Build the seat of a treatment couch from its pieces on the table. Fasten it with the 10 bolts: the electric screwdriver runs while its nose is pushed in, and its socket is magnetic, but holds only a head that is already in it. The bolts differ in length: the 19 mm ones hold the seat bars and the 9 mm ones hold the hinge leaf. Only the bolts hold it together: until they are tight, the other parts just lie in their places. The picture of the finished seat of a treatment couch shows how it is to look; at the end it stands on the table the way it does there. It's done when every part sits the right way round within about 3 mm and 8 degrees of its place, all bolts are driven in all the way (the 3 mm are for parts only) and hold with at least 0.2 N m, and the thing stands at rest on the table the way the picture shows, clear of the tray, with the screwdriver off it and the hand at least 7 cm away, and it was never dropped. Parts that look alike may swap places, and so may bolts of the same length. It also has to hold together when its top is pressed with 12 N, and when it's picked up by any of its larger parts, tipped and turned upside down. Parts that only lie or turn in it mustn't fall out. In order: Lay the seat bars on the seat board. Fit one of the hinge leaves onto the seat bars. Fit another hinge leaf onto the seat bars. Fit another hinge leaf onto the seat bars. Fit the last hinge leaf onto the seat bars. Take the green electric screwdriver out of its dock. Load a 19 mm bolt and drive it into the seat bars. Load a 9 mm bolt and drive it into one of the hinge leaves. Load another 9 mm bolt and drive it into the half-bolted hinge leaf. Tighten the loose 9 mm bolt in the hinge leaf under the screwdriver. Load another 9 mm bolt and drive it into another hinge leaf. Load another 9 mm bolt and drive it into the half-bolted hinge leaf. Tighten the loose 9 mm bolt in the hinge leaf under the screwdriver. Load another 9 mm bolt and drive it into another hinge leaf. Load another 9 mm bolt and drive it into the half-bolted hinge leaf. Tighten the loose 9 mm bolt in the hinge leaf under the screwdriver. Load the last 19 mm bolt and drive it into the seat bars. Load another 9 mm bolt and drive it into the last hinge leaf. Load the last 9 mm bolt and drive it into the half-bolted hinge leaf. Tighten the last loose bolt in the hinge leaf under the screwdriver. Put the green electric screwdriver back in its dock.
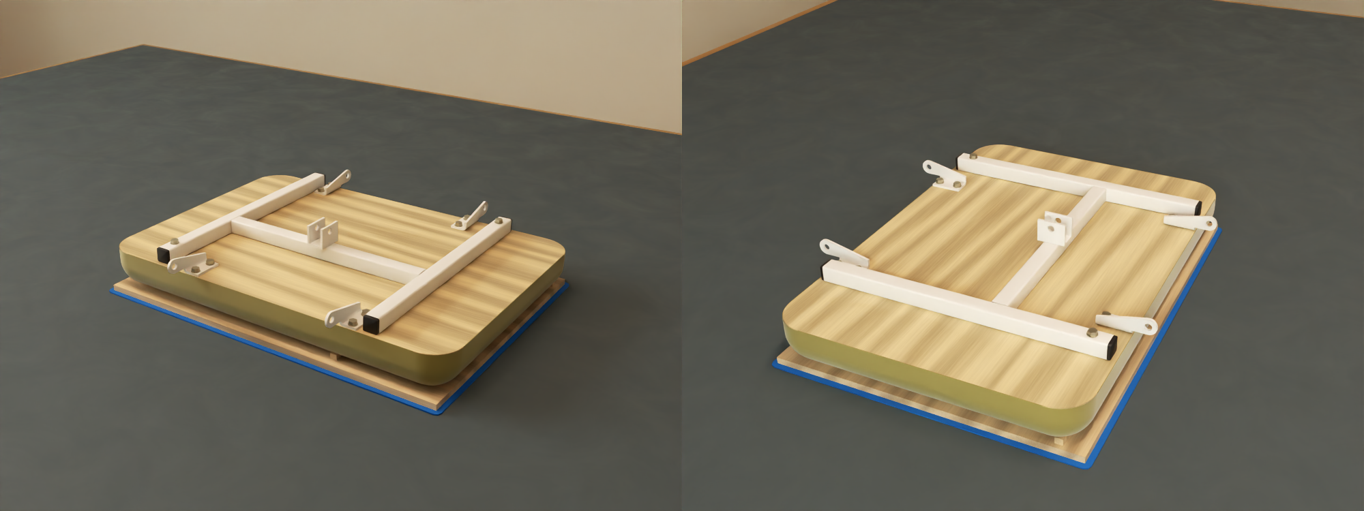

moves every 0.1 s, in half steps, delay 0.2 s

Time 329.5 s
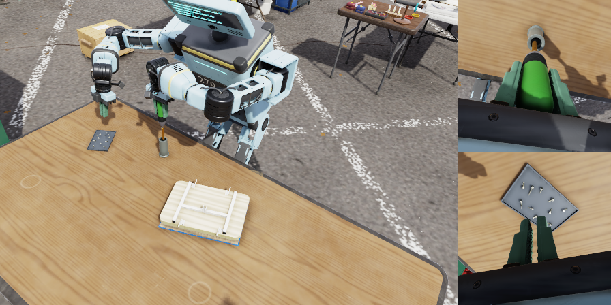C541 R372743582488599492577504437008e376683664 L444715555501600500418500557033e503665505

R469568501491516505500e503512499 L548482421
R478556499494512504500 L553486416
R487542499497506503500 L554490413
R496530500497502501500 L554490414e580496463
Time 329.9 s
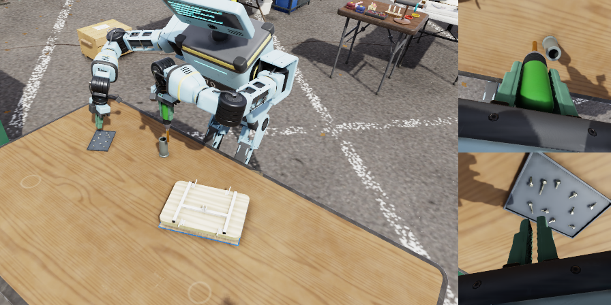C541 R363760583483598487567501425008e377687664 L453709541500600501418500557033e515664496

R498516499 L552488418
R500508500 L552486418
L552486418
L551490415
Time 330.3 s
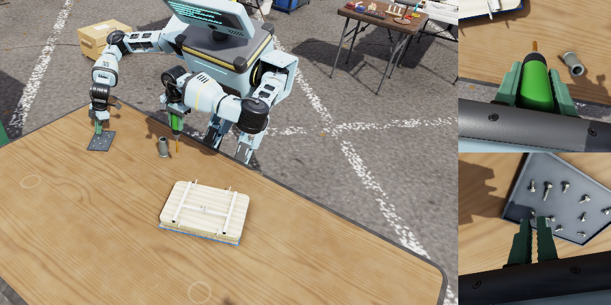C541 R361767582482597485564500423008e378689663 L465708522500600501418500557033e533664488

L552494414
L554492413e573498493
L558490414
L555488415
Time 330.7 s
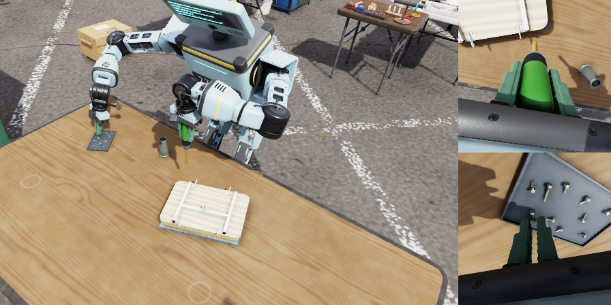C541 R361767582482597485564500423008e378689663 L476706504500600501418500557033e550665485

L551490415
L546490422
L542494431
L532496448
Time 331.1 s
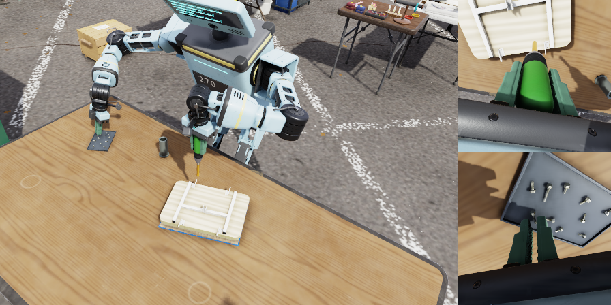C541 R361767582482597485564500423008e378689663 L490703482500600501418500557033e566665485

L519496467
L507496484
L502496495
hold
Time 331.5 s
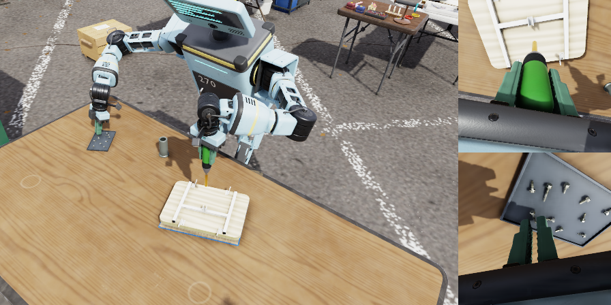C541 R361767582482597485564500423008e378689663 L496703473501600501418500557033e570666485

hold
hold
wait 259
R498502499499500502500
R496506498494502508500
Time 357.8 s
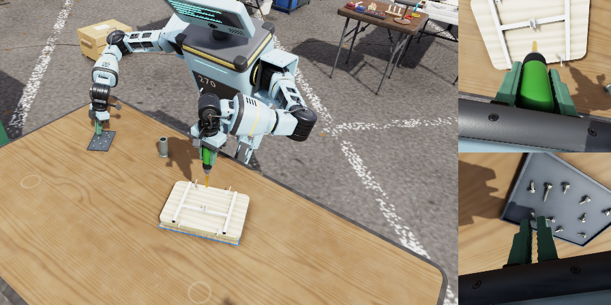C541 R361767582482597485564500423008e378689663 L496703472501600501418500557033e570666485

R497510497491502511500
R497510497491502509500
R498510499495502506500
R500508500
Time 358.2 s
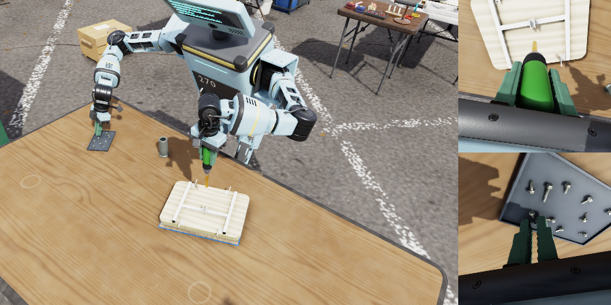C541 R361769581475595480563501423008e378690664 L496703472501600501418500557033e570666485

R500506500
hold
hold
hold
hold
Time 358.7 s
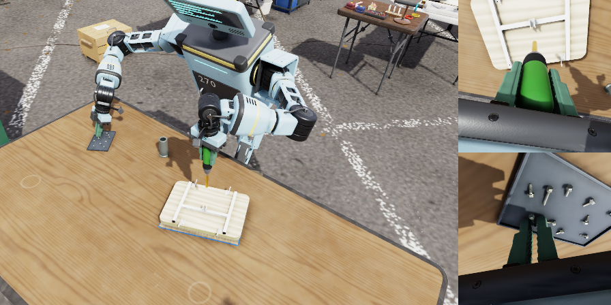C541 R361770581474594480563501422008e378690664 L496703472501600501418500557033e570666485

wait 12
R499502502500500500503
R499502502500500500503
R499502502500500500497
hold
hold
hold
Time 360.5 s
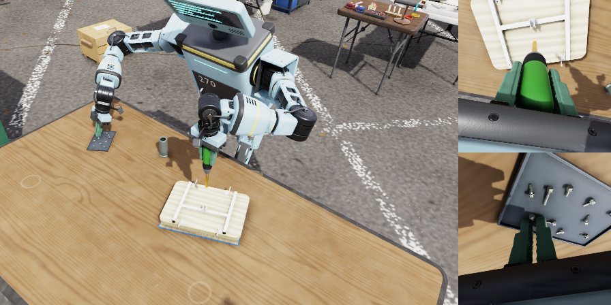C541 R361770582474594479563500422003e378690665 L496703472501600501418500557033e570666485

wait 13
R498498499
R498492499
R503482497498500499500
R512466492496504494500
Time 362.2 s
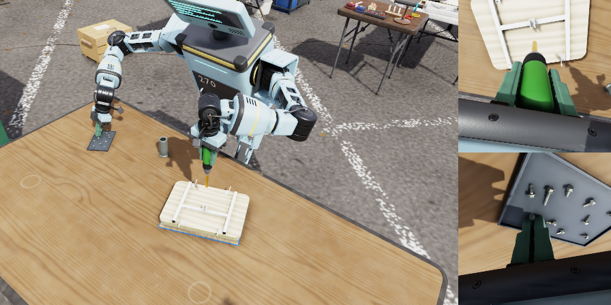C541 R360770582474594480563501422003e378690665 L496703472501600501418500557033e570666485

R524454485495508487500
R542448470493512477500
R558452458492516468500
R575460446490522458500
